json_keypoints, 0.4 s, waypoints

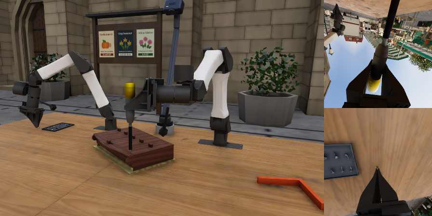R 277 -604 41, 19 -10 -98, 96 22 16, 2. L 475 57 227, 37 -93 1, 93 37 1, 29. Camera 1119 433 368, -91 -37 -19, -38 93 1
{"right": {"points": [255.0, -592.1, 158.1, 267.0, -606.9, 39.1, 287.9, -602.1, 42.7]}, "left": {"points": [430.9, 169.0, 226.0, 497.8, 66.4, 227.7, 452.0, 48.3, 227.0]}}

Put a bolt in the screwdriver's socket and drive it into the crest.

{"right": {"points": [313.1, -561.9, 158.8, 338.0, -574.0, 41.6, 356.3, -567.4, 46.5]}, "left": {"points": [430.9, 169.0, 225.7, 495.5, 65.5, 227.4, 454.2, 49.3, 226.9]}}
